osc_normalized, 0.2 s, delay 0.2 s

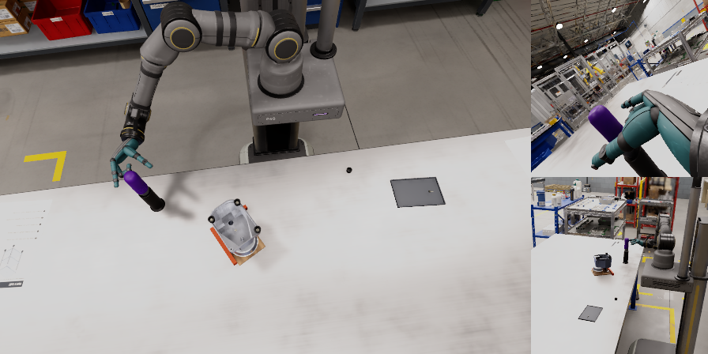R 352 -441 176, 85 52 -11, 52 -85 2, 61, tips 13 -11 103, 13 89 104, 5 37 64. Base. Camera 757 -80 870, -46 0 -89, 9 100 -4

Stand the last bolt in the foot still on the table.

[-0.067, -0.043, 0.041, 0.000, 0.000, 0.000, -0.51, 0.000, 0.000, 0.000, 0.000, 0.000, 0.000, 0.000, 0.000, 0.000, 0.000, 0.000, 0.000]
